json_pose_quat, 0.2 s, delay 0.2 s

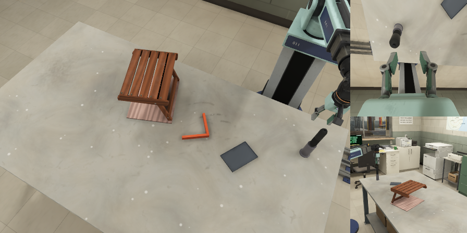R 571 145 265, 0 -7 -100, 20 -98 7, 50. Base. Camera 1379 -60 1177, -48 -27 -83, -50 87 0
{"arm": {"position": [0.571, 0.145, 0.265], "rotation": [0.036, 0.994, 0.100, -0.002], "gripper": 0.050}, "base": [0.000, 0.000, 0.000]}

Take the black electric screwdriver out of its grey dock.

{"arm": {"position": [0.575, 0.182, 0.241], "rotation": [0.001, 0.998, 0.061, 0.000]}}
